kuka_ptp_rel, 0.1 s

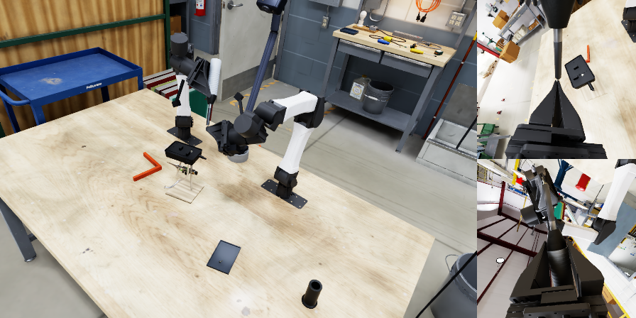R joints 44 -6 77 33 42 -46, 274 58 426, -5 99 -15, -81 -13 -57, 36. L joints 6 -14 98 52 35 89, 328 107 345, 31 -85 -42, -71 8 -69, 1. Camera 1019 725 921, -65 -46 -60, -63 77 9

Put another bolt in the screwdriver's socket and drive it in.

R: PTP_REL {A1 0.02, A2 0.04, A3 -0.17, A4 0.28, A5 0.00, A6 -0.08}
R: GRIP(25.6)
L: PTP_REL {A1 0.00, A2 0.05, A3 0.16, A4 1.07, A5 -0.40, A6 2.68}
L: GRIP(0.0)
